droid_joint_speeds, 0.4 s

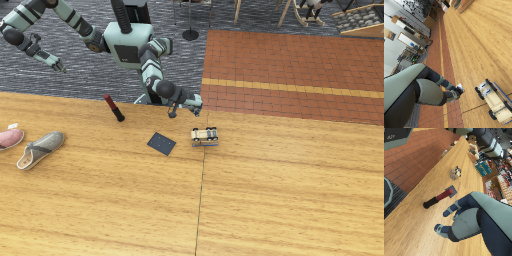R joints 170 11 -33 97 -82 -60 -37, 382 -254 328, 0 0 -100, 18 98 0, 10, tips 13 24 104, 13 56 105, 5 37 62, -9 34 55. L joints 123 -4 -47 43 35 -86 47, 551 456 313, -5 9 -99, 30 -95 -10, 0, tips 14 -33 105, 15 -46 106, 5 -38 54, -8 -36 48. Torso joints 606. Base. Camera 1009 498 983, -49 -7 -87, -11 99 -1

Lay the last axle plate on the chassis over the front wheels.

[0.00, 0.00, 0.00, 0.00, 0.00, 0.00, 0.00, 0.88, 0.000, 0.000, 0.000, 0.000, 0.000, 0.000, 0.000, 0.000, 0.000, 0.000, 0.000, 0.000, 0.00, 0.00, 0.55, 0.49, 0.29, 0.60, 0.14, 1.00, 0.000, 0.000, 0.000, 0.000, 0.000, 0.000, 0.000, 0.000, 0.000, 0.000, 0.000, 0.000, 0.000, 0.000, 0.000, 0.000]
